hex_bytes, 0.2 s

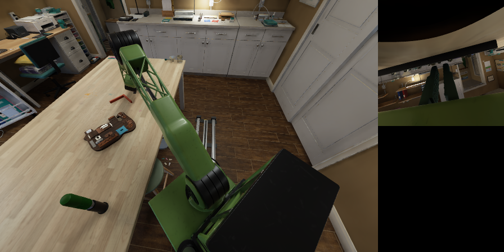R -495 691 1104, -16 42 89, -98 0 -18, 12. Base. Camera 710, 0 78 63, 100 0 0

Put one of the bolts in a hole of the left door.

8247FE815800800800E31800800800
